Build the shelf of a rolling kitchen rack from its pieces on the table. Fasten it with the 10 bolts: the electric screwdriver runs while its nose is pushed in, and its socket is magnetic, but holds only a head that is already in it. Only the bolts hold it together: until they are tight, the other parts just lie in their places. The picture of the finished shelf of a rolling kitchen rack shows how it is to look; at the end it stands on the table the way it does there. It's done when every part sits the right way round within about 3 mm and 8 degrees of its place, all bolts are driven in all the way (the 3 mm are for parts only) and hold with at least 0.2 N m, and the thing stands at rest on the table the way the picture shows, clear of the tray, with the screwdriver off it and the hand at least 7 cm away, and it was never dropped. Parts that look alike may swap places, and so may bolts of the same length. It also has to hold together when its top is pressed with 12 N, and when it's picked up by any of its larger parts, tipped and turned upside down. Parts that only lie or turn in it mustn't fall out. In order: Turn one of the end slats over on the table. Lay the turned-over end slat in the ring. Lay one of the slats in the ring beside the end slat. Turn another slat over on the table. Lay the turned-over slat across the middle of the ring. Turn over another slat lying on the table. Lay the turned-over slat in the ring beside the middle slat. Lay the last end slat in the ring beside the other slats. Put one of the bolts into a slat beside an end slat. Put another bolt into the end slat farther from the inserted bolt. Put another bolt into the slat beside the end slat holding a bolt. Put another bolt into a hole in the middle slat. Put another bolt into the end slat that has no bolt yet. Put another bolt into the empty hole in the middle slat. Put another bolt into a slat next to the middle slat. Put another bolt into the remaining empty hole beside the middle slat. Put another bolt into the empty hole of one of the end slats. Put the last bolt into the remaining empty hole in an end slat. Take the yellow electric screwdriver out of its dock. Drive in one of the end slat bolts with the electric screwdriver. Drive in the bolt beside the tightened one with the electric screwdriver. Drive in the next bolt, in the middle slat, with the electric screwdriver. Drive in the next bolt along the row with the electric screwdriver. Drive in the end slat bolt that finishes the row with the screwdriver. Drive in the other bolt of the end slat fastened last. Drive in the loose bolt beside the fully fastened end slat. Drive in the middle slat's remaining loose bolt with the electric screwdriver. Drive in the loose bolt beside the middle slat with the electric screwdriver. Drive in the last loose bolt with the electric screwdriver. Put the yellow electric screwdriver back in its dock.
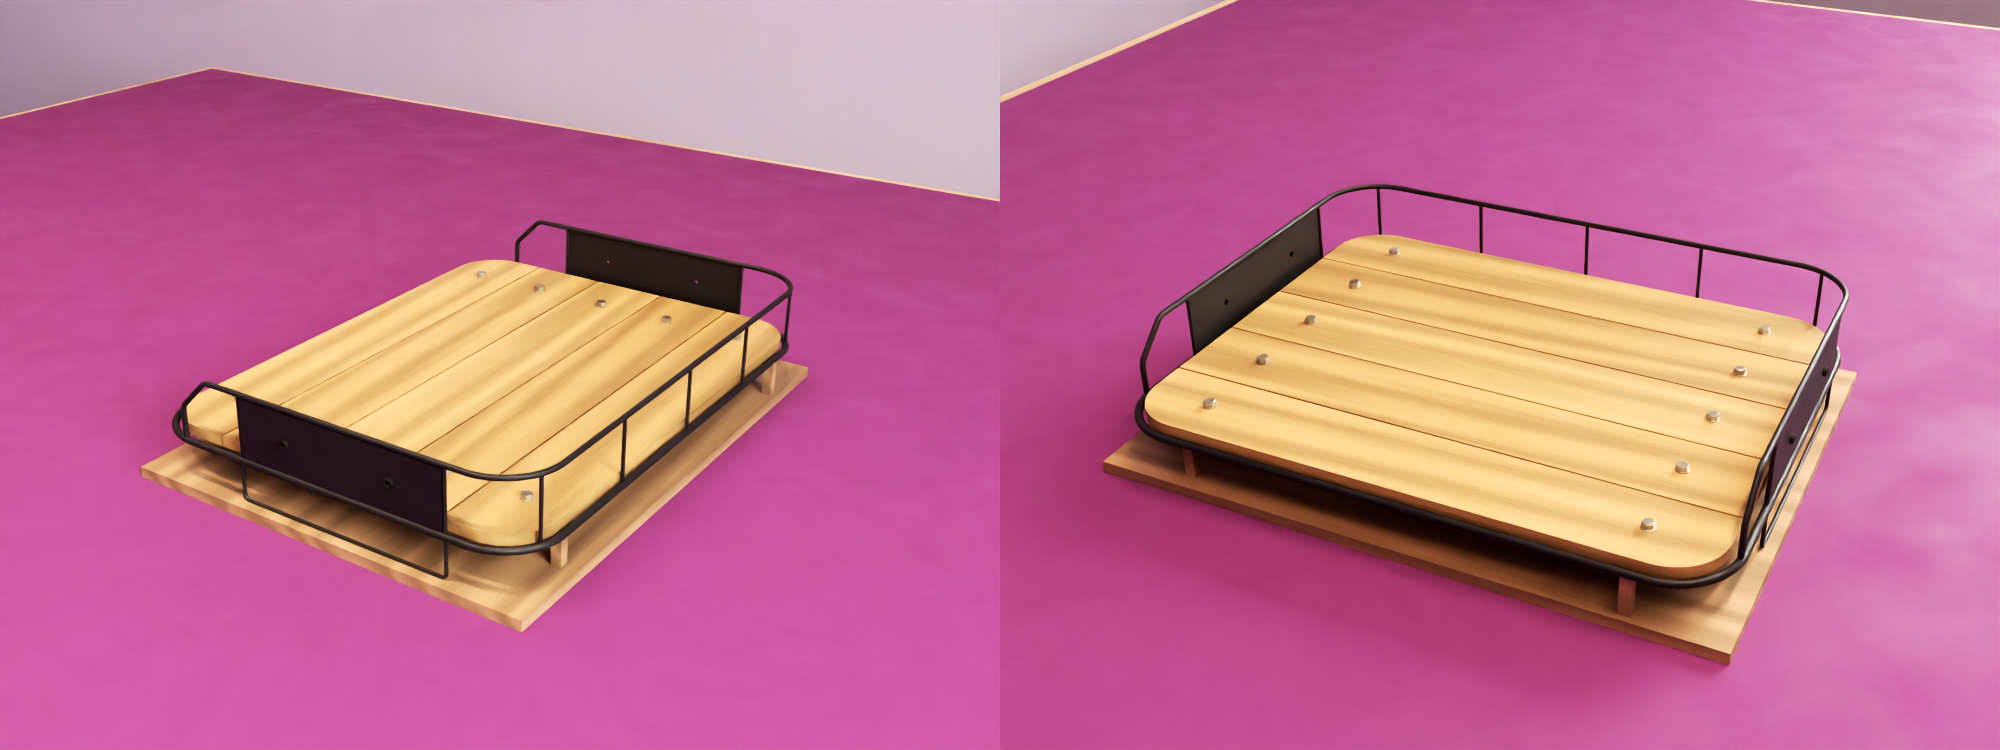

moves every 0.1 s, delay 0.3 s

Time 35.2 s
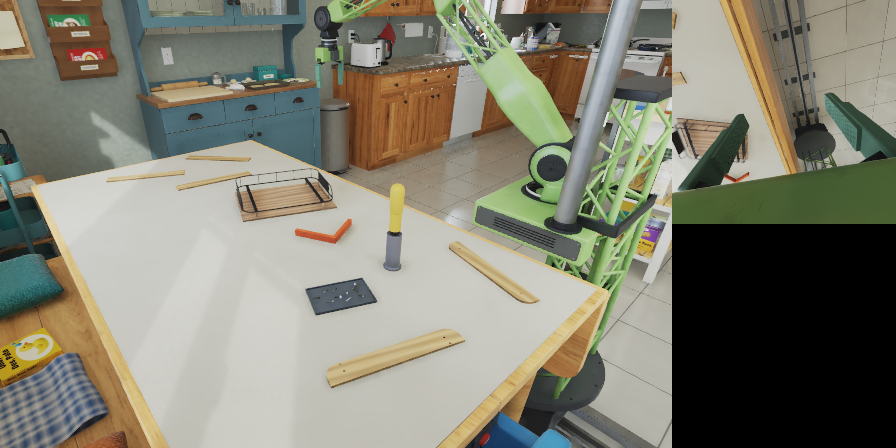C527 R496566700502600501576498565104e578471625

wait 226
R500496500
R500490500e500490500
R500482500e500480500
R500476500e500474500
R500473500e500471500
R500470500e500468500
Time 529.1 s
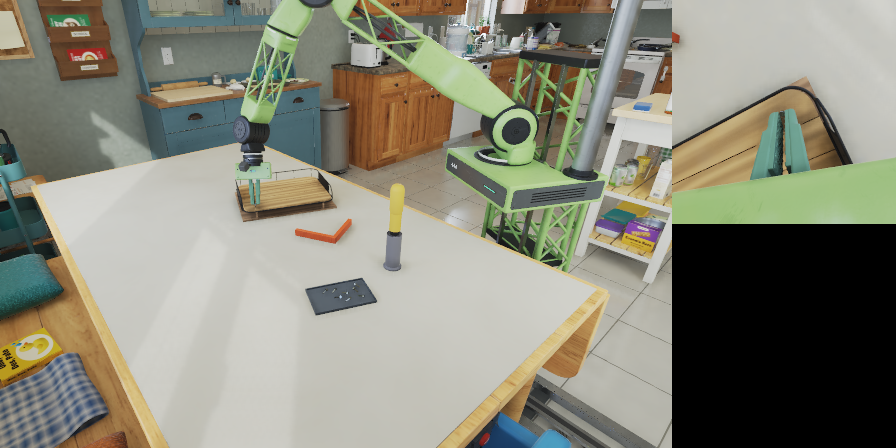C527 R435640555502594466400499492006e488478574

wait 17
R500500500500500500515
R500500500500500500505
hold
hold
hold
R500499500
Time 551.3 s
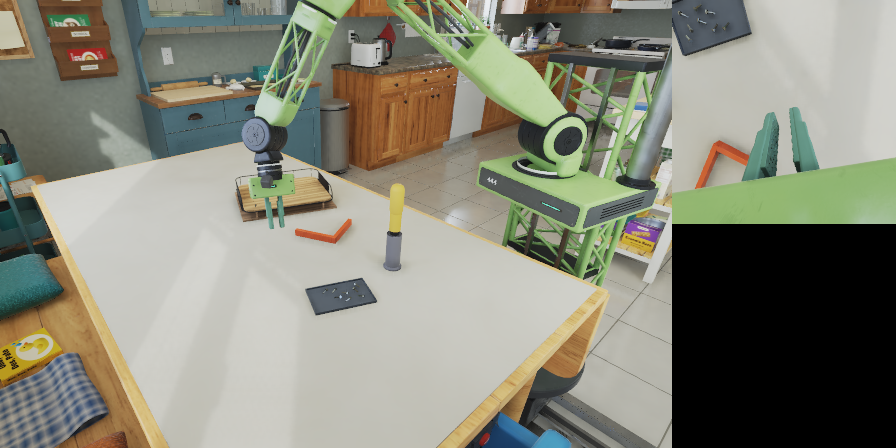C527 R462624486510594468405499470016e517467517

R513504494511493490500
R514505493512492490500
R514504494513492491500
R514503495514492492500
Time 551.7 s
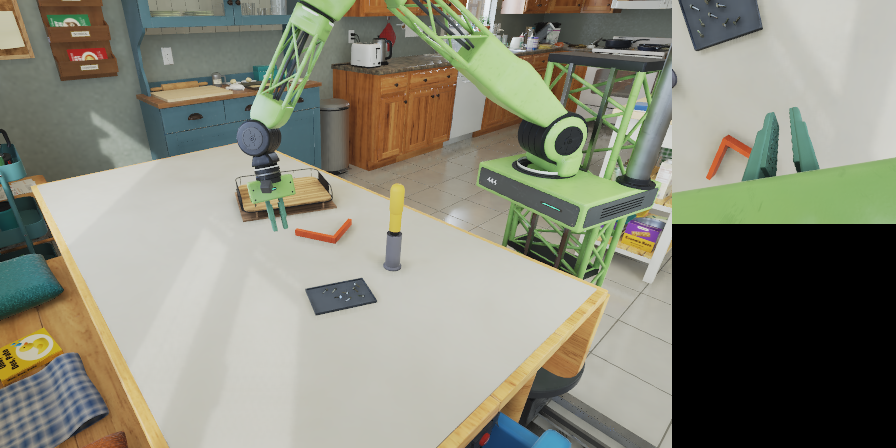C527 R466626485522596480408513464016e517470511

R514503495515492492500
R512503495515492493500
R511503495515492495509
R512502496515491496500
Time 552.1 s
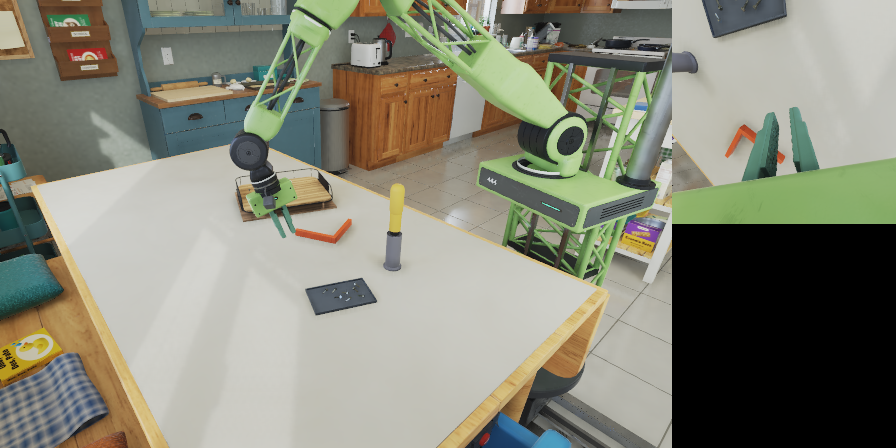C527 R472627483533594499414530459016e516473503

R511501496515491497511
R510502495516491498500
R510502495516491500500
R509501495515490501500
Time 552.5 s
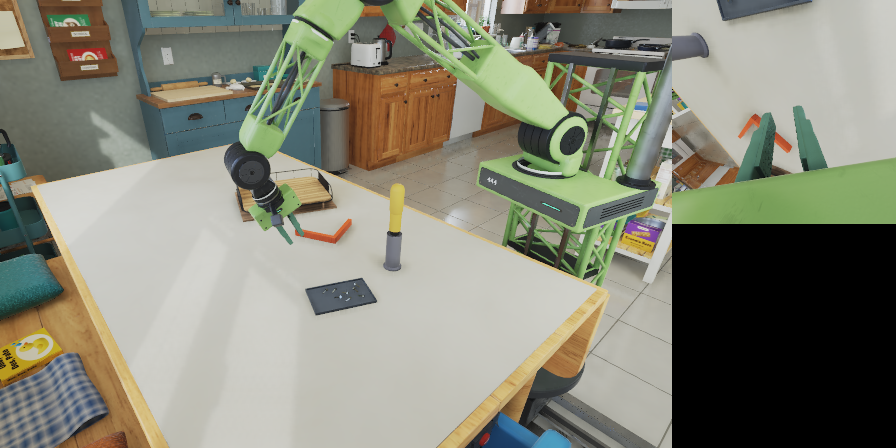C527 R477628481538589525422545457030e516478491

R508501495514489502500
R507501494514489503500
R507502493513489504500
R507502493513489505500
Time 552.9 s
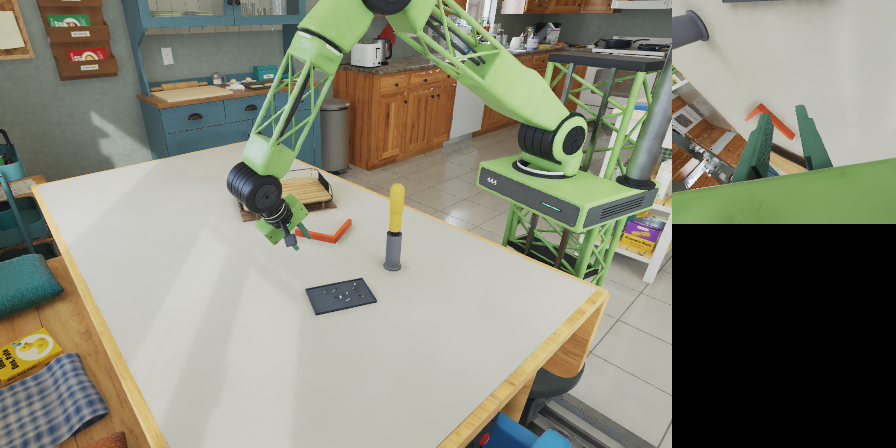C527 R480628479532581549428554458030e519482478

R507501493512488507500
R506500493511488507500
R505499492510488508500
R504501492509487509500
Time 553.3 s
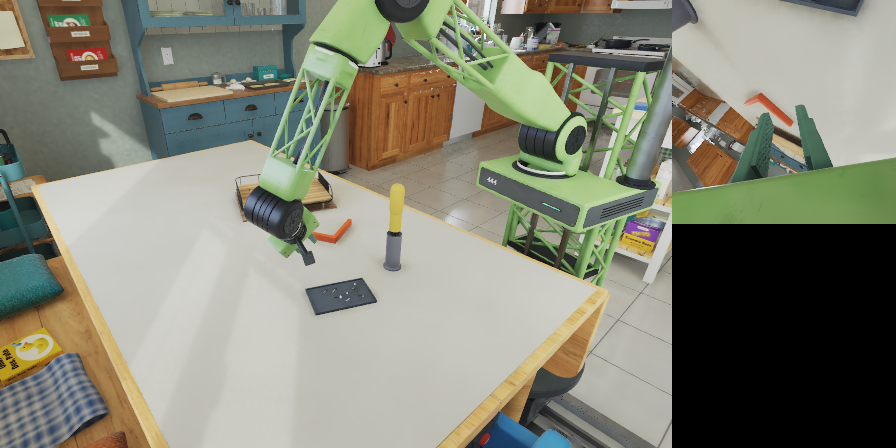C527 R483629476517571568431558457030e523485466

R505500491507486509500
R505499491506486509500
R505499490505486509500
R505500490504486510500
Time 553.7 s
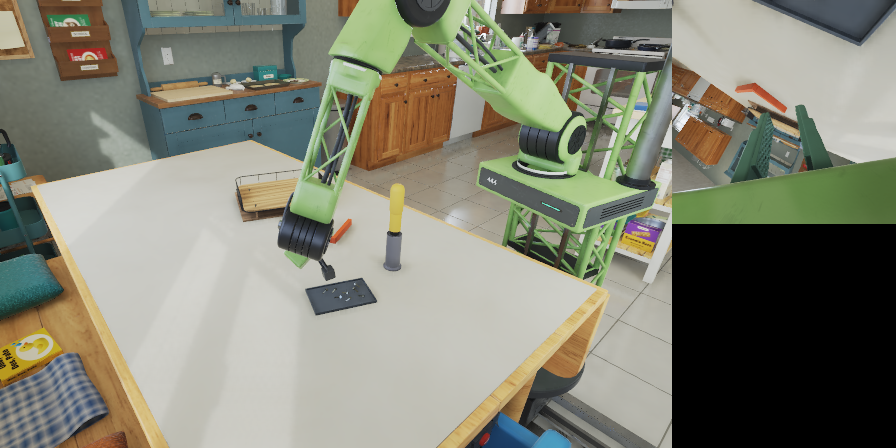C527 R485629472491561579433555450030e531486452

R504499490502486510500
R504499488501485510500
R504500488500485510500
R505501487498485509500
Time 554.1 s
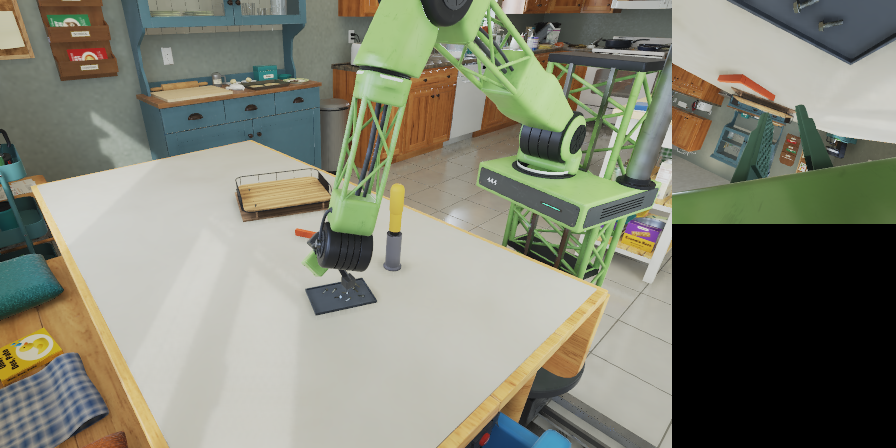C527 R487629468469554578436549441030e536486445

R504501487497485508500
R505500487496485508500
R505502486495485508500
R505502487494485507500
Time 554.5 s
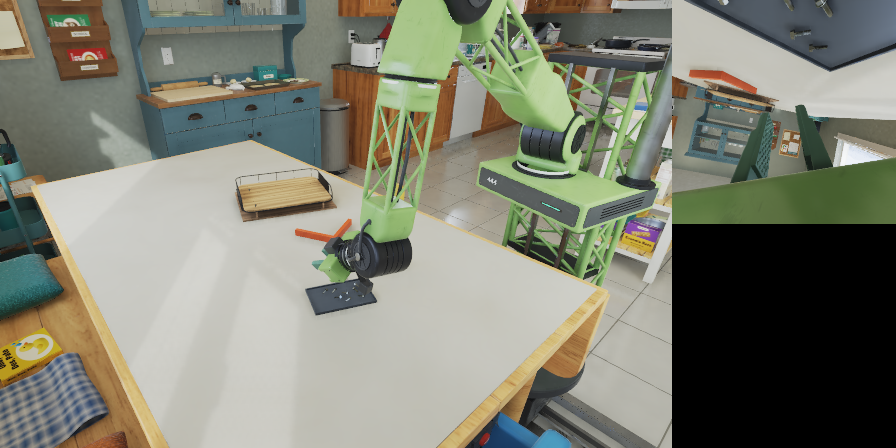C527 R489629463446550568445539427030e543485439

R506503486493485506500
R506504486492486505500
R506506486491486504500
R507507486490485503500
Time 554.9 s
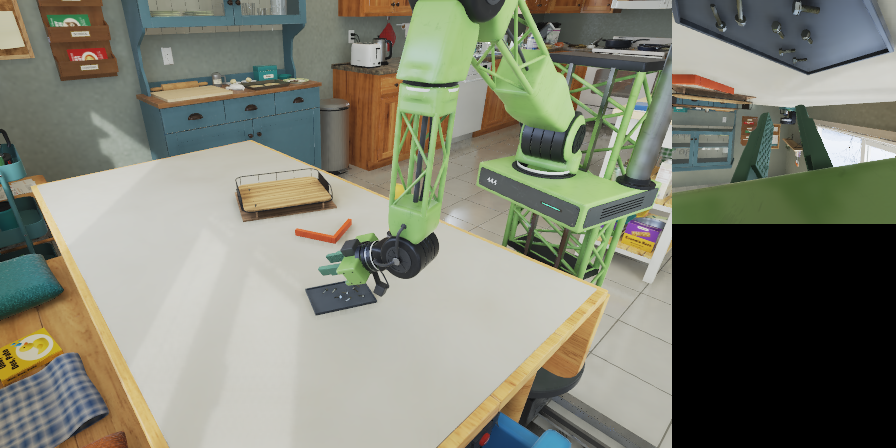C527 R491630456427547549459527413030e547484435

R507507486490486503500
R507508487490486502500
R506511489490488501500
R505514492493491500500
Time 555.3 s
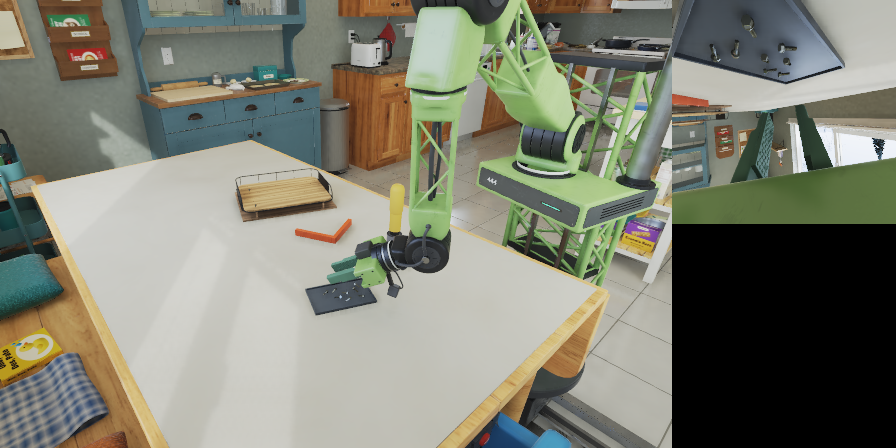C527 R495632450416548525478513403030e548485434

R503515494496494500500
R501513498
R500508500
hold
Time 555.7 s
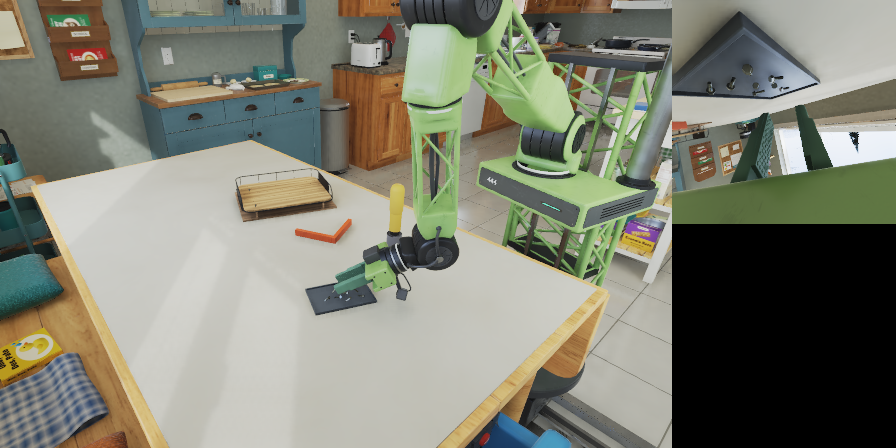C527 R497637445413549506493501400030e544489433

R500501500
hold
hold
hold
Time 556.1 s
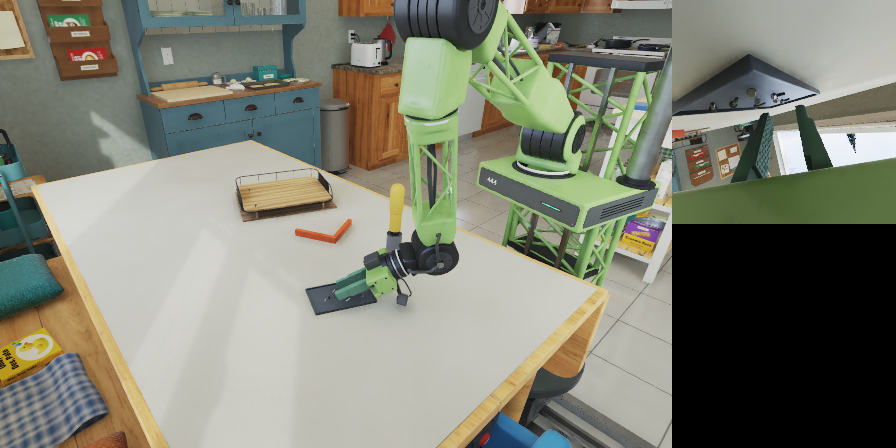C527 R497640445413549504495499400030e542493432

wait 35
R500501500500501500482
R501503501500502500500
R501505502500503500483
R500506503500504500500
R500507503500504500500
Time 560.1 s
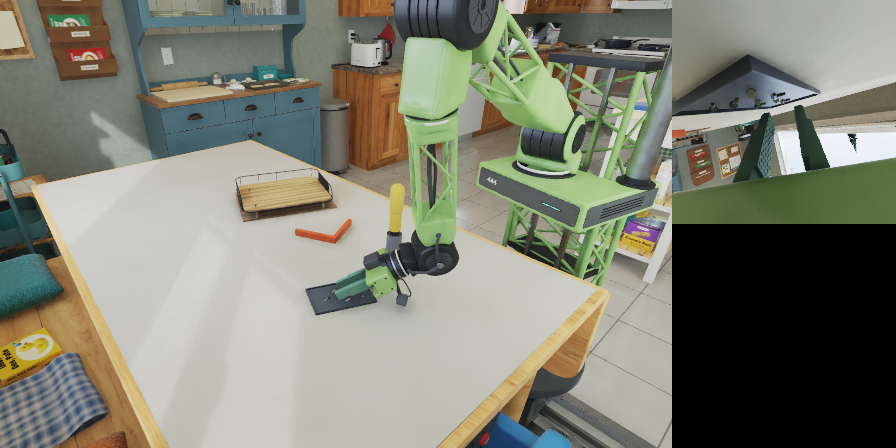C527 R497641445413549505494499400019e542493432

R500506502500503500500
R499505501
R499504501
R499504500
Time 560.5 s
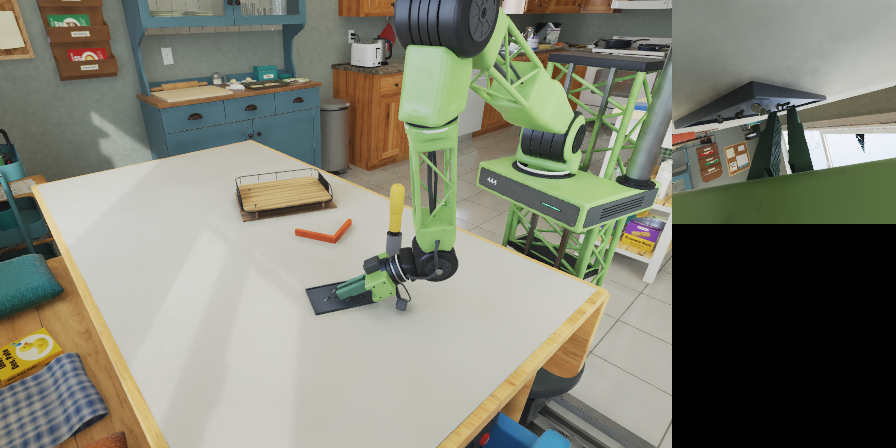C527 R498643446414549510488499401010e542496430

hold
R499503500500500500490
hold
hold
